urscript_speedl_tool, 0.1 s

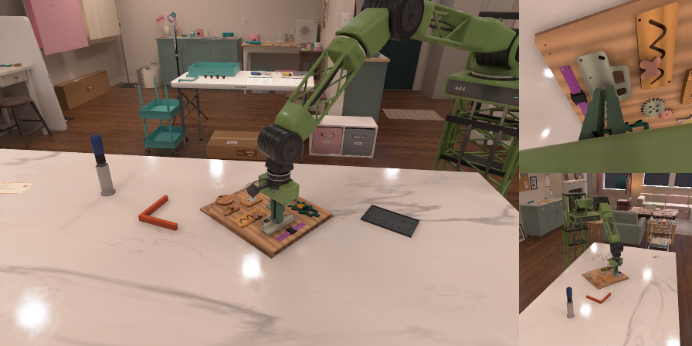R 52 566 797, 0 100 0, -69 0 72, 7. Base. Camera 593, 0 45 89, 100 0 0

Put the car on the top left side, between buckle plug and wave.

speedl(in_tool([-0.005, 0.001, 0.012, 0.00, 0.00, 0.00]), a=5)
rq_move(255)
set_base([0.000, 0.000, 0.00])
